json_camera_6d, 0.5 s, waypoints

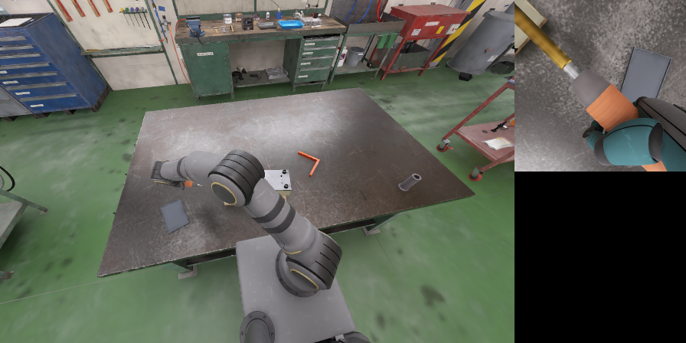R -311 18 740, -8 -43 90, -23 89 40, 0, tips 30 55 84, 17 30 59, 5 29 59. Base. Camera 1542, 0 -59 -80
{"arm": {"position": [-0.311, 0.018, 0.740], "rotation": [0.971, 0.174, 0.165, -0.227, 0.886, 0.404], "gripper": 0.000, "thumb": [0.030, 0.055, 0.084], "index": [0.017, 0.030, 0.059], "middle": [0.005, 0.029, 0.059]}, "base": [0.000, 0.000, 0.000]}

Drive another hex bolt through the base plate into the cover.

{"arm": {"position": [-0.309, 0.020, 0.743], "rotation": [0.971, 0.174, 0.162, -0.226, 0.888, 0.401], "gripper": 0.000, "thumb": [0.029, 0.058, 0.084], "index": [0.018, 0.038, 0.046], "middle": [0.005, 0.039, 0.046]}, "base": [0.000, 0.000, 0.000]}
